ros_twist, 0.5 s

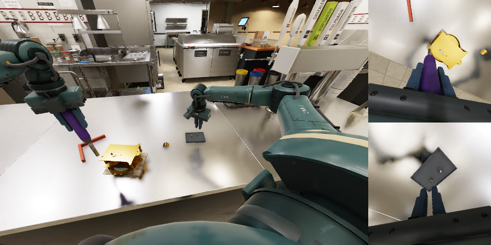R 489 -407 92, 5 -11 -99, 90 43 -1, 11. L 563 70 264, 0 0 -100, -18 -98 0, 30. Base. Head -34 38. Camera 101 -48 524, 65 -44 -62, -56 -83 0

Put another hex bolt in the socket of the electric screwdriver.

right_twist: {linear: {x: 0.023, y: -0.037, z: -0.082}, angular: {x: -0.05, y: -0.03, z: -0.04}}
right_gripper: {position: 0.011}
left_twist: {linear: {x: -0.142, y: 0.130, z: 0.057}, angular: {x: 0.00, y: 0.00, z: 0.00}}
left_gripper: {position: 0.015}
cmd_vel: {linear: {x: 0.000, y: 0.000}, angular: {z: 0.000}}
head: {pan: 0.00, tilt: 0.00}
